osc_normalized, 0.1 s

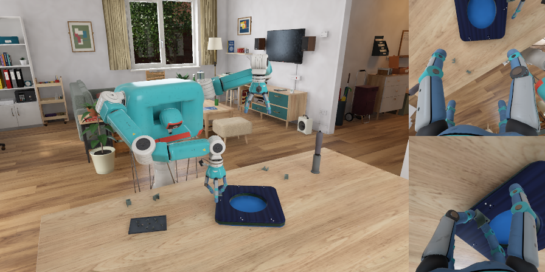R 467 2 87, 0 -1 -100, 59 80 -1, 17, tips 0 -14 123, 76 0 122, 0 17 123, -75 0 122. L 420 291 403, -1 0 -100, 0 -100 0, 126, tips 0 73 123, 73 0 123, 0 -73 123, -73 0 123. Base. Camera 1311 -672 703, -77 56 -32, 59 80 -2

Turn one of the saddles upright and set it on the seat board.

[0.018, 0.035, -0.037, 0.001, -0.001, -0.028, 0.96, 0.000, 0.000, 0.000, 0.000, 0.000, 0.000, 0.000, 0.000, 0.000, 0.000, 0.000, 0.000, 0.000, 0.000, 0.000, 0.000, 0.000, 0.000, -1.00, 0.000, 0.000, 0.000, 0.000, 0.000, 0.000, 0.000, 0.000, 0.000, 0.000, 0.000, 0.000, 0.000, 0.000, 0.000]
